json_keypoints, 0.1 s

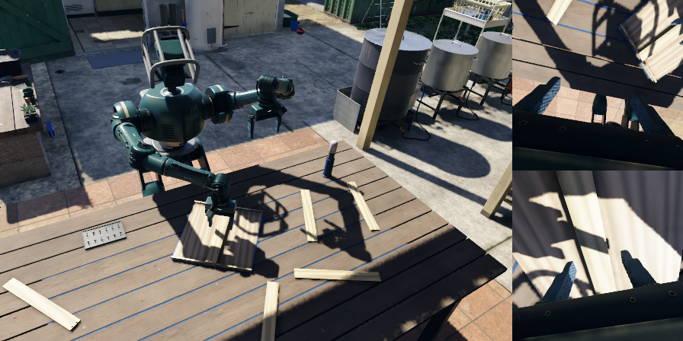R 565 -16 45, 0 0 -100, -62 -79 0, 70. L 414 244 318, 0 0 -100, 0 -100 0, 110. Base. Camera 1486 -445 1104, -67 42 -61, 49 87 6
{"right": {"points": [564.8, -16.1, 165.5, 592.5, 19.9, 45.6, 536.9, -51.3, 45.3]}, "left": {"points": [413.9, 243.8, 438.5, 413.9, 179.1, 318.3, 413.6, 309.1, 318.6]}, "base": [0.0, 0.0, 0.000]}

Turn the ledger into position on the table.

{"right": {"points": [571.2, -19.9, 152.8, 599.1, 15.7, 32.8, 543.7, -55.7, 32.8]}, "left": {"points": [413.8, 243.9, 438.5, 413.8, 179.2, 318.3, 413.5, 309.2, 318.6]}}
